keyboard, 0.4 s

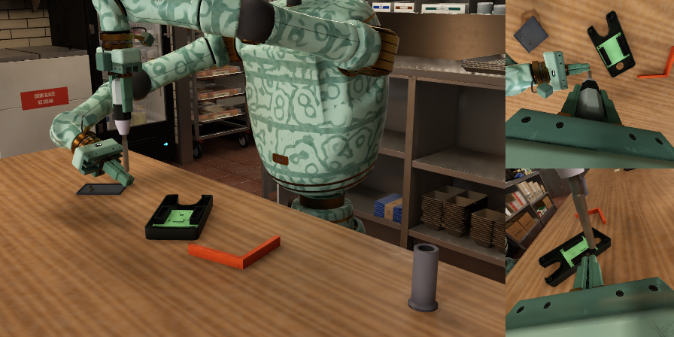R -291 412 1329, 73 44 -52, -57 0 -82, 2. L -284 240 1314, 0 100 0, 64 0 -76, 33. Base. Camera 1266, -1 28 96, 100 2 0

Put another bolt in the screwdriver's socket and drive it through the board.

R> d1 r1 s1 x2 L> f1 s1 x10
